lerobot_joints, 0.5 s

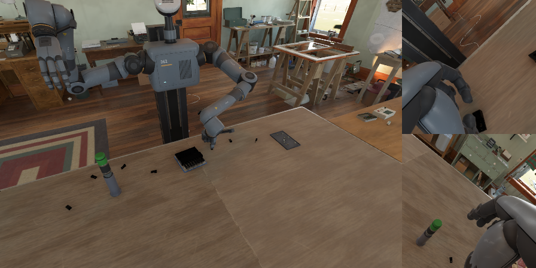R joints 4 76 55 119 89 -114 20, 375 -476 467, 0 0 -100, 100 0 0, 96, tips 17 -13 122, 29 106 123, 6 107 125, -18 107 121. L joints 61 36 -73 94 102 -100 -117, 428 70 19, -1 0 -100, 99 -12 -1, 7, tips 17 -31 107, 25 -63 108, 6 -44 74, -13 -40 66. Torso joints 617. Base. Camera 1181 -288 722, -74 30 -60, 38 92 -2
{"right_j1.pos": 4.0, "right_j2.pos": 76.1, "right_j3.pos": 55.2, "right_j4.pos": 118.9, "right_j5.pos": 88.8, "right_j6.pos": -114.5, "right_j7.pos": 19.5, "right_grip.pos": 100, "right_thumb_x.pos": 16.8, "right_thumb_y.pos": -12.7, "right_thumb_z.pos": 122.0, "right_index_x.pos": 29.1, "right_index_y.pos": 106.0, "right_index_z.pos": 123.5, "right_middle_x.pos": 5.6, "right_middle_y.pos": 106.9, "right_middle_z.pos": 124.6, "right_ring_x.pos": -18.0, "right_ring_y.pos": 106.8, "right_ring_z.pos": 121.1, "left_j1.pos": 60.8, "left_j2.pos": 35.9, "left_j3.pos": -73.0, "left_j4.pos": 94.0, "left_j5.pos": 101.8, "left_j6.pos": -99.6, "left_j7.pos": -117.2, "left_grip.pos": 7, "left_thumb_x.pos": 17.3, "left_thumb_y.pos": -30.5, "left_thumb_z.pos": 107.2, "left_index_x.pos": 25.4, "left_index_y.pos": -63.0, "left_index_z.pos": 108.2, "left_middle_x.pos": 5.6, "left_middle_y.pos": -44.0, "left_middle_z.pos": 73.6, "left_ring_x.pos": -13.1, "left_ring_y.pos": -39.9, "left_ring_z.pos": 65.8, "t1.pos": 616.8, "forward.pos": 0.0, "left.pos": 0.0, "turn_left.pos": 0.0}

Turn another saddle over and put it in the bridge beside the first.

{"right_j1.pos": 4.0, "right_j2.pos": 76.1, "right_j3.pos": 55.2, "right_j4.pos": 118.9, "right_j5.pos": 88.8, "right_j6.pos": -114.5, "right_j7.pos": 19.5, "right_grip.pos": 100, "right_thumb_x.pos": 16.8, "right_thumb_y.pos": -12.6, "right_thumb_z.pos": 122.0, "right_index_x.pos": 29.1, "right_index_y.pos": 105.9, "right_index_z.pos": 123.5, "right_middle_x.pos": 5.6, "right_middle_y.pos": 106.9, "right_middle_z.pos": 124.6, "right_ring_x.pos": -18.0, "right_ring_y.pos": 106.8, "right_ring_z.pos": 121.1, "left_j1.pos": 60.1, "left_j2.pos": 35.7, "left_j3.pos": -73.3, "left_j4.pos": 92.9, "left_j5.pos": 100.8, "left_j6.pos": -98.4, "left_j7.pos": -117.0, "left_grip.pos": 8, "left_thumb_x.pos": 16.9, "left_thumb_y.pos": -29.4, "left_thumb_z.pos": 107.6, "left_index_x.pos": 25.4, "left_index_y.pos": -63.9, "left_index_z.pos": 108.6, "left_middle_x.pos": 5.6, "left_middle_y.pos": -44.1, "left_middle_z.pos": 74.5, "left_ring_x.pos": -13.2, "left_ring_y.pos": -40.1, "left_ring_z.pos": 67.0, "t1.pos": 616.8, "forward.pos": 0.1, "left.pos": 0.0, "turn_left.pos": 0.0}
